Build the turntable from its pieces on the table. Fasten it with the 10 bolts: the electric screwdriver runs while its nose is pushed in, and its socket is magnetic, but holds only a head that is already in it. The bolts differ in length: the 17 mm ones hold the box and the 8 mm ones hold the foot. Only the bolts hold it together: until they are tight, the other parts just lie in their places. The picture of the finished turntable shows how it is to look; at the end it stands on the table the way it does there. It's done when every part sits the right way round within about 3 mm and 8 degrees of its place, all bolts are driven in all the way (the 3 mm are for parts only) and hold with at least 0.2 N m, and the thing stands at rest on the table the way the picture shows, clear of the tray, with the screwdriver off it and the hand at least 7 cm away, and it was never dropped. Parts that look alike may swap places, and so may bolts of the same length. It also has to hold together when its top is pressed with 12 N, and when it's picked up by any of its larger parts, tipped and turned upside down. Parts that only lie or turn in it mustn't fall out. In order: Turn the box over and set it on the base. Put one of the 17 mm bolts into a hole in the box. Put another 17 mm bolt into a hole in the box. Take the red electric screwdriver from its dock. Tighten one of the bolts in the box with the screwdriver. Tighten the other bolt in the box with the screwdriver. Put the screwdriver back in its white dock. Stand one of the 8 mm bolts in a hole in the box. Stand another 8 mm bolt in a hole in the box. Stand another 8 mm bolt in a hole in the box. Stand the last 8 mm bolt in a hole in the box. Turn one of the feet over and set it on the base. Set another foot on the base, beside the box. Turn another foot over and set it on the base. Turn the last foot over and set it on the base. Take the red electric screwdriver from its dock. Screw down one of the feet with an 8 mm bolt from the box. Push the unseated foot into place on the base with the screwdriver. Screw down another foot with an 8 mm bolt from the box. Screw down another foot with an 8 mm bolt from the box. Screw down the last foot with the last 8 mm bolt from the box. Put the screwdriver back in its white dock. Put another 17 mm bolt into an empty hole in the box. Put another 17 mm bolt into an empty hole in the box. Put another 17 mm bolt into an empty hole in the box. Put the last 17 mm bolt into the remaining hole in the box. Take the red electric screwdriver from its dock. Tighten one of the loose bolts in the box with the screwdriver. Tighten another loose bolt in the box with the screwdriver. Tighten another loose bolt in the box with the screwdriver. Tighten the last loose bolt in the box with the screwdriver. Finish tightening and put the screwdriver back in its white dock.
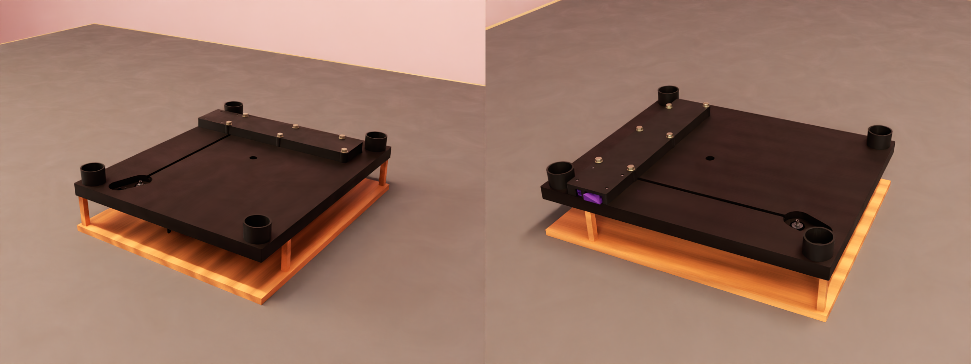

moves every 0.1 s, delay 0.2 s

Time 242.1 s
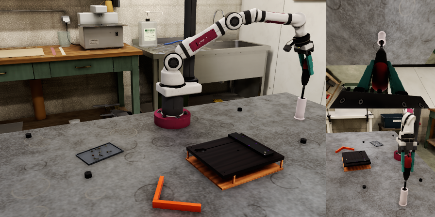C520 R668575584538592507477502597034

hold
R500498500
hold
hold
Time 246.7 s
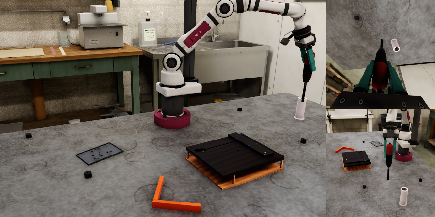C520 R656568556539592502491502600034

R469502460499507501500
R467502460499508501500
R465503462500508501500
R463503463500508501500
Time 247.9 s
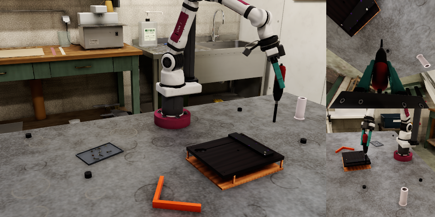C520 R607573509538592488527501596034

R453504484500509502500
R457505487500508502500
R465506490500507501500
R476506494500505501500
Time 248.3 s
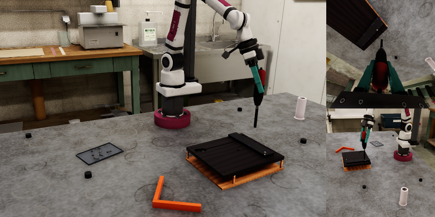C520 R587575501535592483540502592034

R488506497
hold
R500501500
hold
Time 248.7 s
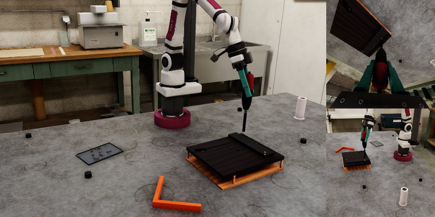C520 R578578499534592481545502589034

hold
hold
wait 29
R500503500
R501506500
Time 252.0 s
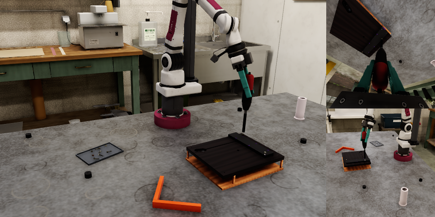C520 R578578499534592481545502589034

R501505500
R500502500
hold
hold
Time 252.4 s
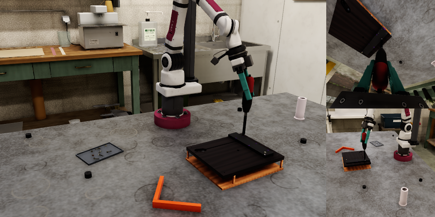C520 R579580499534592481545502589034

hold
hold
hold
hold
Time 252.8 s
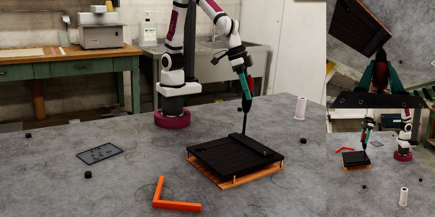C520 R579580499534592481545502589034

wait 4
R500500500
hold
R500502500
R500503500
R500503500
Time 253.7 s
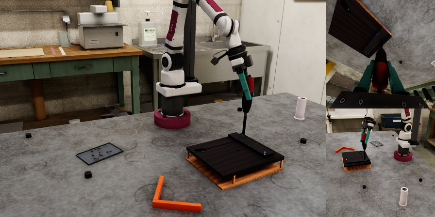C520 R579580499533592481545502589034

R500504500
R500504500
R500504500
R500504500
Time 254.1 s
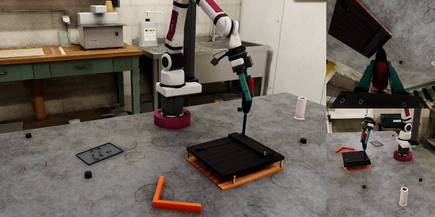C520 R578581499533592482545502589034

R500504500
R500505500
hold
hold
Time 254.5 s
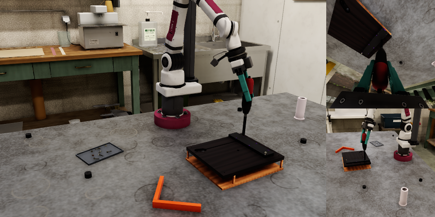C520 R579581499534592481545502589034

R500504500
hold
hold
hold
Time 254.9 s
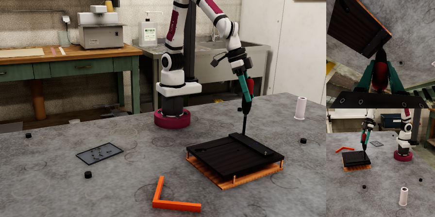C520 R579582499534592482545502589034

hold
hold
hold
hold
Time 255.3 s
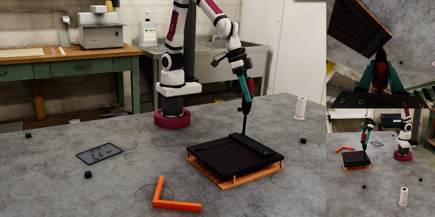C520 R579582499534592482545502589034

R500504501
hold
hold
hold
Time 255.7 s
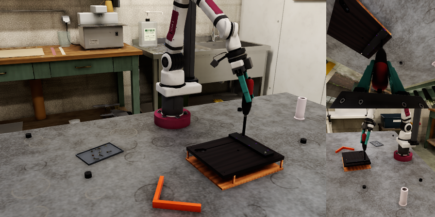C520 R579582499534592482545502589034

hold
hold
R500504500
hold
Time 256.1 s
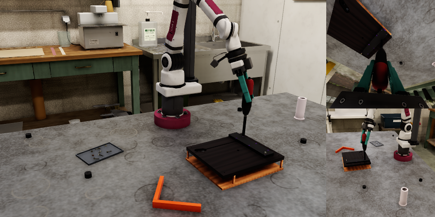C520 R579582499534592481545502589034

hold
hold
hold
hold
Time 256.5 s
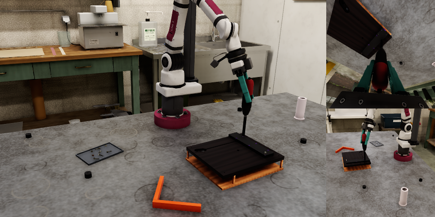C520 R579582499534592481545502589034

hold
R500504500
hold
hold
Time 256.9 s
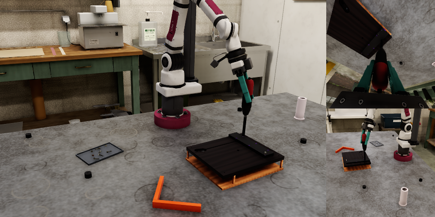C520 R579582499534592481545502589034

hold
hold
hold
hold
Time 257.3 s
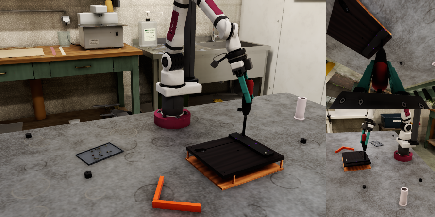C520 R579583499534592482545502589034

R500504500
hold
hold
hold
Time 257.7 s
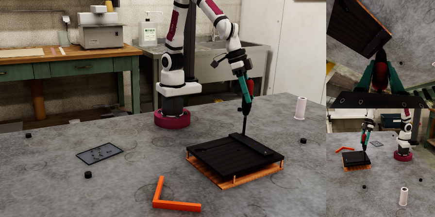C520 R579583499534592482545502589034

hold
hold
hold
hold
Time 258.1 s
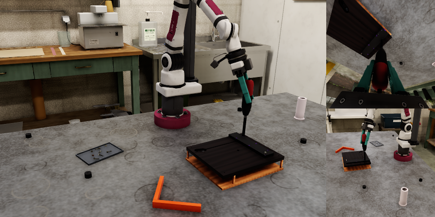C520 R579583499534592482545502589034

R500504501
hold
hold
hold
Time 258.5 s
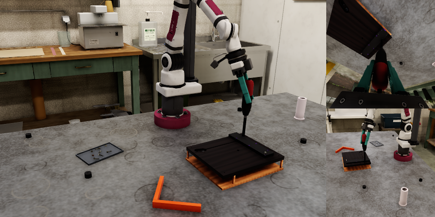C520 R579583499534592481545502589034

hold
hold
R500504500
hold
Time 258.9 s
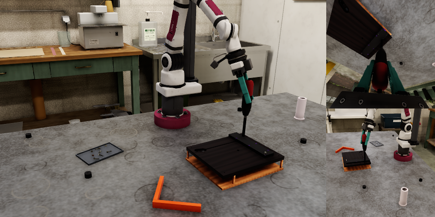C520 R579583499534592481545502589034

hold
hold
hold
hold
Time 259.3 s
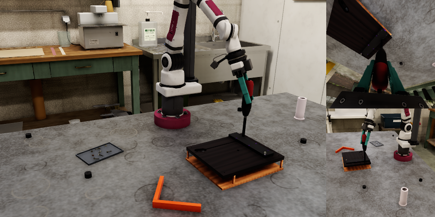C520 R579583499534592482544502590034

hold
hold
R500504500
hold
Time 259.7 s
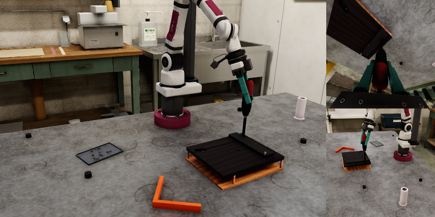C520 R579583499534592481545502589034

hold
hold
hold
hold
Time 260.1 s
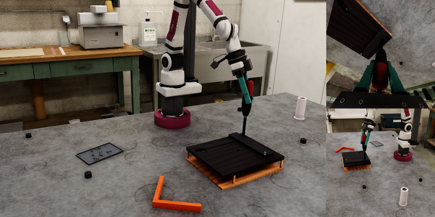C520 R579583499534592481545502589034

hold
hold
hold
hold
